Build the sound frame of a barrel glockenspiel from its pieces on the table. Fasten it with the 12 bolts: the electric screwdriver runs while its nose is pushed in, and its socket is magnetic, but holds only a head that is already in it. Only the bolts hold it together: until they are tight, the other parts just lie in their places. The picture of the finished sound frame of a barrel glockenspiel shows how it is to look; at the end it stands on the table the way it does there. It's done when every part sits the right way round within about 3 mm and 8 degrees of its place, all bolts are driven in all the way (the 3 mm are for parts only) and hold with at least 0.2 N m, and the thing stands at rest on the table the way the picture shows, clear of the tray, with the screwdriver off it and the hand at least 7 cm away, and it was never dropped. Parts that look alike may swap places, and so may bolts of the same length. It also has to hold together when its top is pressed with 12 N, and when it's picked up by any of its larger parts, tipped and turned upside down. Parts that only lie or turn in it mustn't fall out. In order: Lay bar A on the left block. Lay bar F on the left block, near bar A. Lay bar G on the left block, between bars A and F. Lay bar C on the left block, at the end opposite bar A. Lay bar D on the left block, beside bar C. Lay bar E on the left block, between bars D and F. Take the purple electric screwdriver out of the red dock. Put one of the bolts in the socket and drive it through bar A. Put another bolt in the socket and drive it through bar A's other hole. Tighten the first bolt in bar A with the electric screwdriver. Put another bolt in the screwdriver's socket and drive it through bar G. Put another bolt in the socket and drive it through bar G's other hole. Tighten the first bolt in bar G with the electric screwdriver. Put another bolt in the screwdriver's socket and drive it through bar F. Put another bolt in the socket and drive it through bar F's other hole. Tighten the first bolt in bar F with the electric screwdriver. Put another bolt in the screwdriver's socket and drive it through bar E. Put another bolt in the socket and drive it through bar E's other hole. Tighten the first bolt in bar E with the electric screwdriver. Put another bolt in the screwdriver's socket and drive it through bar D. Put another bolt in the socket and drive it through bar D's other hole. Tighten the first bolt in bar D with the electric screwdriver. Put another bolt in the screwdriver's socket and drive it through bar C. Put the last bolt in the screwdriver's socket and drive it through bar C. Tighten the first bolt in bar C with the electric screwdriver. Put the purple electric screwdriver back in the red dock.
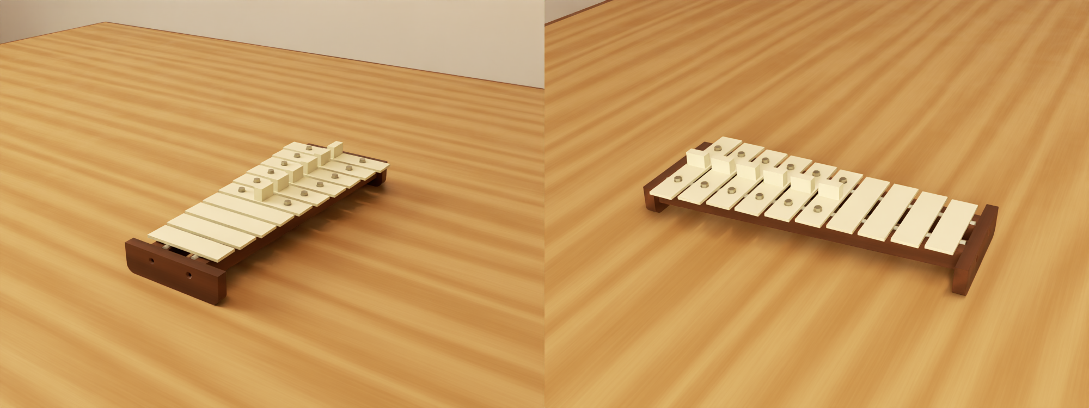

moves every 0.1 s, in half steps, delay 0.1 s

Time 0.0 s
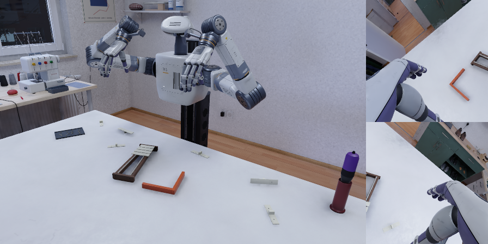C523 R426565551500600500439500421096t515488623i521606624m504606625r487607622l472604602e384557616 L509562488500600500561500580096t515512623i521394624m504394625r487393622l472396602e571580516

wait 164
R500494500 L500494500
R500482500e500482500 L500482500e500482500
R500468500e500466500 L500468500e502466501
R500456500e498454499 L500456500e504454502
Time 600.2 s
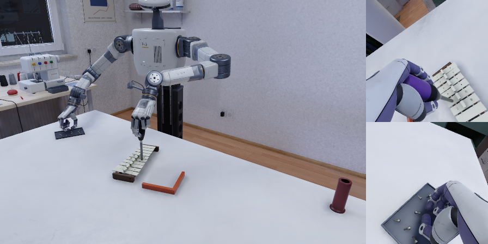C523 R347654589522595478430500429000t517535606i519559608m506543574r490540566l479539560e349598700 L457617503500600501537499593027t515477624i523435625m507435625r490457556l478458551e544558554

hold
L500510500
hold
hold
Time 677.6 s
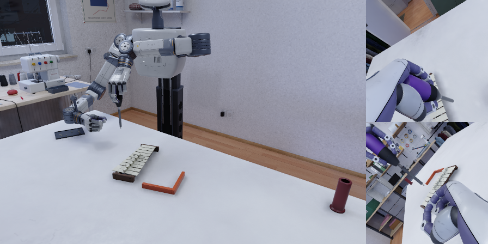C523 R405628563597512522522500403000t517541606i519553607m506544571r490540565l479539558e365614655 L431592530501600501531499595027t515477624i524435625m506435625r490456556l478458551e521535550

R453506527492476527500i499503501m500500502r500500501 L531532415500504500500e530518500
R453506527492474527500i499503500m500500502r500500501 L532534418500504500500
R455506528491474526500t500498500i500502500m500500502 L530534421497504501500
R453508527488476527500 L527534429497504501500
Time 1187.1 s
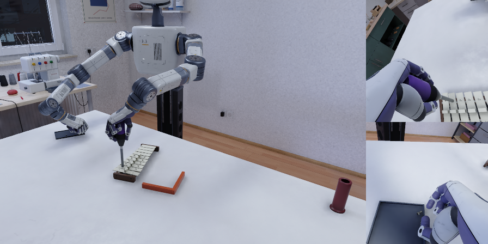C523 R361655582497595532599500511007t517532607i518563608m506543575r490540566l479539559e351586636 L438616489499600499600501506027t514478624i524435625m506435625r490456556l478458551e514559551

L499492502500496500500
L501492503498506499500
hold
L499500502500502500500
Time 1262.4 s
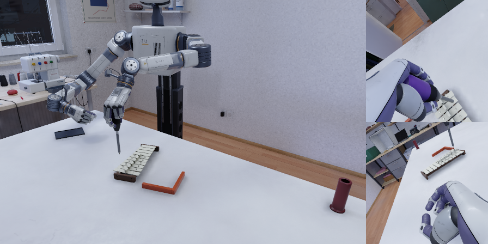C523 R383631584573550547555500416001t517535607i518559608m506544574r490540566l479539559e351599659 L435604490503600501544498590027t514477624i523435625m506435625r490456556l478458551e519546549

R442510507483476523500 L507526455497490501500
R444516504481476522500t500499500i500501500 L507526470498490499500
R442514498481476522500 L500514485
R441514496480474522500t500498500i500501500 L501510494500496500500
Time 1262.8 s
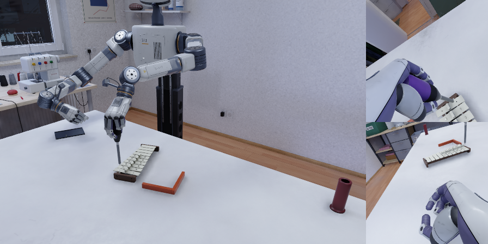C523 R370635585554567551569500427003t517534607i518560608m506544574r490540566l479539560e348593653 L437610482502600501538499593027t514477624i523435625m507435625r490456556l478458551e514549549

R442516492480474522500t500499500 L501506498
R445520487479476519500t500499500i500501500
R449524482477476518500 L499498502
R450526480477474518500
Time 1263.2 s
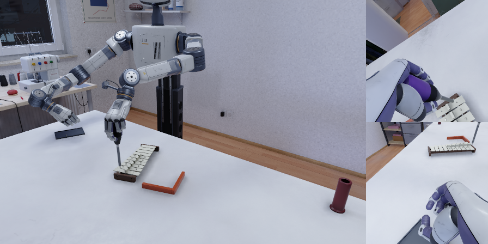C523 R357640582534582546581499441004t517533607i518561608m506544574r490540566l479539560e348588645 L437611482502600501537498593027t514477624i523435625m507435625r490456556l478458551e514550550

R451530478478474516500
R453532477477476514500
R461532479477480512500 Lt503465487
R472530483480482511500
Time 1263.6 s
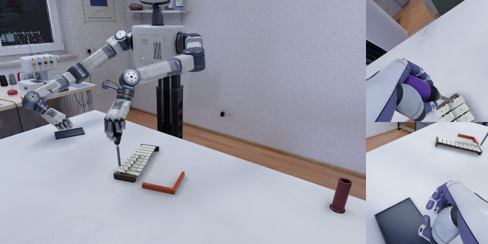C523 R347647577519591537590499456004t517533607i518561608m506544574r490540566l479539560e351584634 L437611482502600501537498593027t514477624i523435625m507435625r490456556l478458551e514550550

R482528490485486509500
R490524493489490506500
R493522497
R498518499
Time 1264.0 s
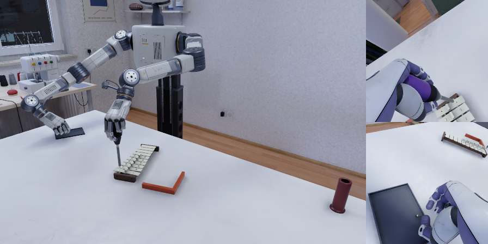C523 R343653575512595530593500463004t517533607i518561608m506544574r490540566l479539560e354582630 L437611482502600501537498593027t514477624i523435625m507435625r490456556l478458551e514550549

R500510500499500502500
R500504500
hold
R500500500
hold
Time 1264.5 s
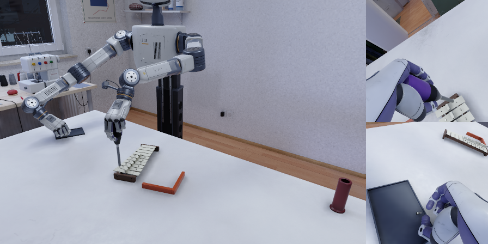C523 R343654575511595530593500463004t517533607i518561608m506544574r490540566l479539560e354583629 L437611482502600501537498593027t514477624i523435625m507435625r490456556l478458551e514550550

hold
hold
hold
hold
hold
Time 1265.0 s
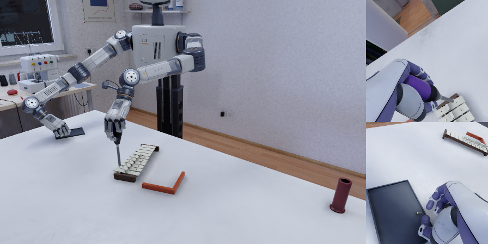C523 R343654575511595530593500463004t517533607i518561608m506544574r490540566l479539560e354583629 L437611482502600501537498593027t514477624i523435625m507435625r490456556l478458551e514550550

hold
Lt504465487
hold
hold
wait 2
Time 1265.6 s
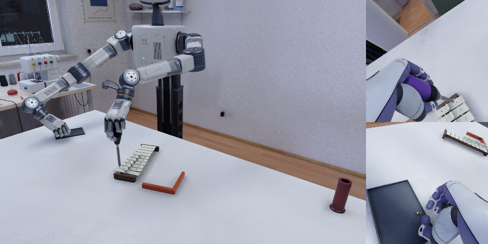C523 R343654575511595530593500463004t517533607i518561608m506544574r490540566l479539560e354583629 L437611482502600501537498593027t515477624i523435625m507435625r490456556l478458551e514550550

Lt503465487
hold
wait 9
L499502502
L498504504
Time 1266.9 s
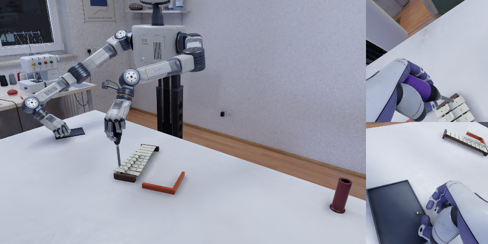C523 R343654575511595530593500463004t517533607i518561608m506544574r490540566l479539560e354583629 L437611482502600501537498593027t515477624i523435625m507435625r490456556l478458551e514550550

L498506505
L499506506
L499508506m499514494
L499506502
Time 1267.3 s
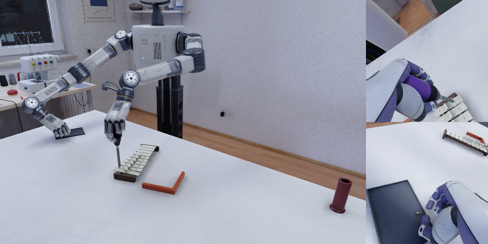C523 R343654575511595530593500463004t517533607i518561608m506544574r490540566l479539560e354583629 L436613483502600501537498593027t515477624i523435625m506435625r490456556l478458551e514551550

L499504502i499515495
L500504500
hold
hold
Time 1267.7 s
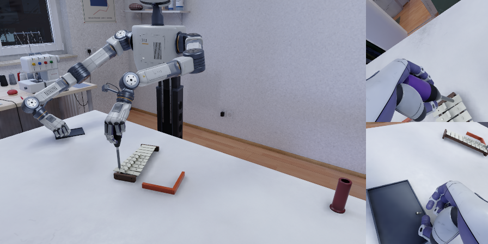C523 R343654575511595530593500463004t517533607i518561608m506544574r490540566l479539560e354583629 L436615483502600501537498593027t515477624i525436625m506435625r490456556l478458551e513551550

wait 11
Li497515495
L501500503
hold
hold
hold
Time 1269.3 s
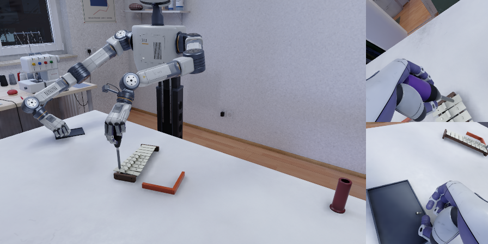C523 R343654575511595530593500463004t517533607i518561608m506544574r490540566l479539560e354583629 L436615483502600501537498593027t515477624i525435625m506435625r490456556l478458551e514552550

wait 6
L498498499
L501498498
L501498498
L501500498
L500500500
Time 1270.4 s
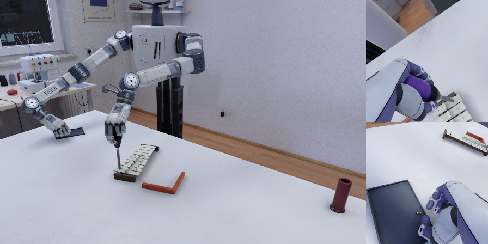C523 R343654575511595530593500463004t517533607i518561608m506544574r490540566l479539560e354583629 L436615483502600501537498593027t515477624i525435625m506435625r490456556l478458551e513552550

L502500501
hold
L500500500
hold
